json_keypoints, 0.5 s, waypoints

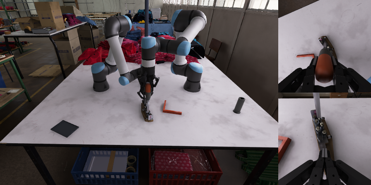R 348 -10 51, 69 0 -73, -1 -100 0, 0. L 474 7 233, 2 1 -100, -32 -95 -2, 35. Camera 1267 -17 686, -85 -3 -52, -3 100 -1
{"right": {"points": [265.2, -9.3, 138.5, 347.8, 0.2, 51.4, 347.6, -19.8, 51.4]}, "left": {"points": [471.2, 5.7, 353.4, 465.0, -18.6, 232.8, 482.5, 33.6, 234.0]}}

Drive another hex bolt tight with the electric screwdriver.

{"right": {"points": [266.0, -9.3, 134.3, 347.8, 0.1, 46.4, 347.7, -19.9, 46.5]}, "left": {"points": [471.3, 5.5, 349.5, 466.6, -14.5, 229.1, 481.2, 29.0, 230.0]}}
